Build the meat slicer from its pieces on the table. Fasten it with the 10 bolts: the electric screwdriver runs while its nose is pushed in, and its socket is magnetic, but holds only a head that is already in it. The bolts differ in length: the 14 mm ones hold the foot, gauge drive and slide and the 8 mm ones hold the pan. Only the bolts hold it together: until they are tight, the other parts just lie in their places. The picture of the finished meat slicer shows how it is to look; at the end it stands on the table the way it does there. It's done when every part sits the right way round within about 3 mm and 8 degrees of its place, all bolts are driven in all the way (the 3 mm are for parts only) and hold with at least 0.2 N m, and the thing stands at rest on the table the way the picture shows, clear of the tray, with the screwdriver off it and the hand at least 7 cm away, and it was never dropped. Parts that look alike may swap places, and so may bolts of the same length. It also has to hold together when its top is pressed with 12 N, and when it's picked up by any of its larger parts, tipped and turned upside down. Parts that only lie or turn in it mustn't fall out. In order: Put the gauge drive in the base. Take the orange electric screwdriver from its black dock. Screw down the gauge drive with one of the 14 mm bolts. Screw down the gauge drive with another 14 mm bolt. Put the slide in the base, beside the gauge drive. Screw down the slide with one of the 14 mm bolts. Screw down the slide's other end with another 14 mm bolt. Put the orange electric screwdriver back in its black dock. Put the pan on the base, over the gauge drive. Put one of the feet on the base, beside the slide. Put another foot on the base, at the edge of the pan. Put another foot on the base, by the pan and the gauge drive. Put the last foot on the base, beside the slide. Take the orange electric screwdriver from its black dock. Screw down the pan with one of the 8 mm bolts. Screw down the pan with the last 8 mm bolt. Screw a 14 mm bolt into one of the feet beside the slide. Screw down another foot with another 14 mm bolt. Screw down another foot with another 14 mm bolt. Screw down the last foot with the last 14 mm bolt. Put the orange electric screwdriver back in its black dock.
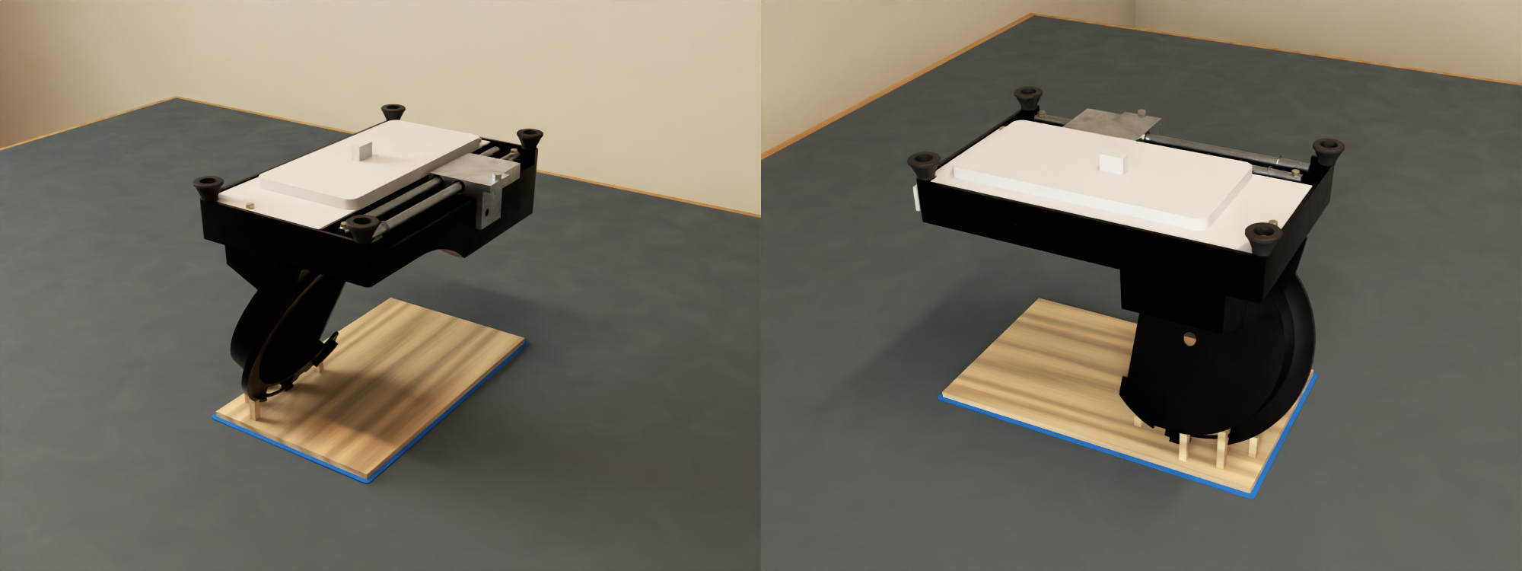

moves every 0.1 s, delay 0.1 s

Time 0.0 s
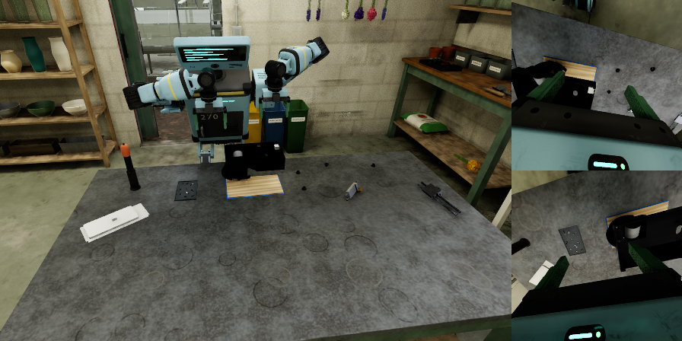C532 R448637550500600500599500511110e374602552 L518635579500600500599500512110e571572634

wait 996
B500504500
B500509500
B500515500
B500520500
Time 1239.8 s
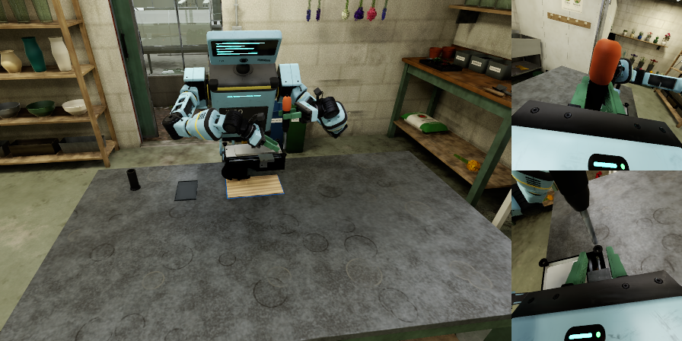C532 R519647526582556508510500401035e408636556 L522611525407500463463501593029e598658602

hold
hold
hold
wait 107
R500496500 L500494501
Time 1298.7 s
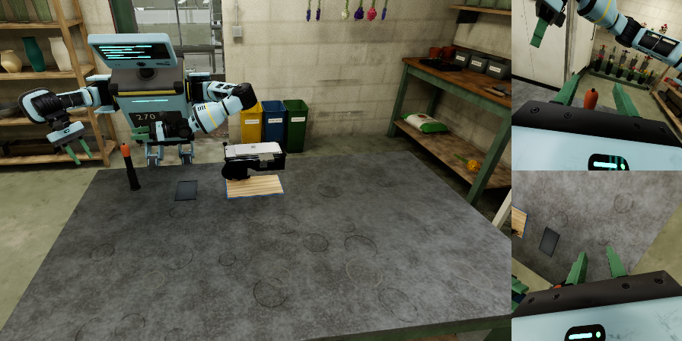C532 R342638483538591485433516427035e271611546 L363638540404499471471500596062e484610578

hold
hold
hold
hold
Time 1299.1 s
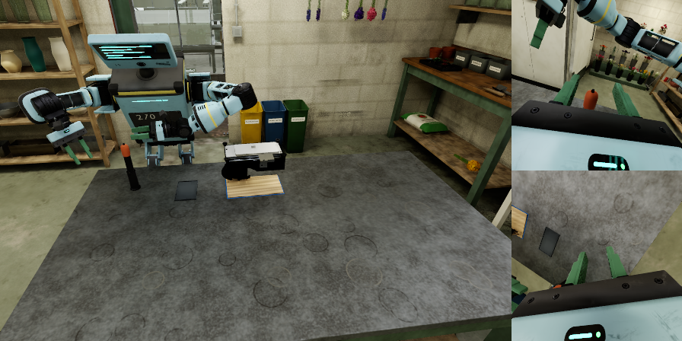C532 R342638483538591485433516427035e271611546 L363638540404499471471500596062e484610578

hold
hold
hold
hold
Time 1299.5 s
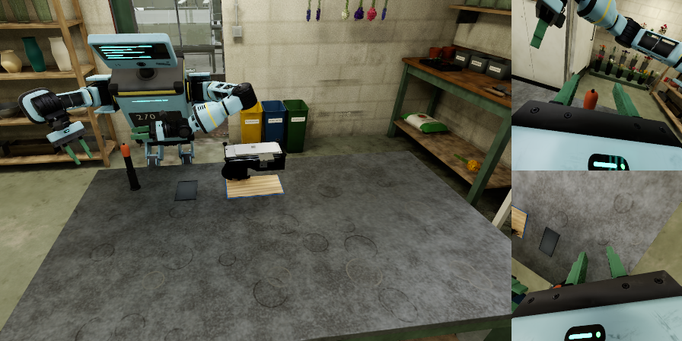C532 R342638483538591485433516427035e271611546 L363638540404499471471500596062e484610578

done
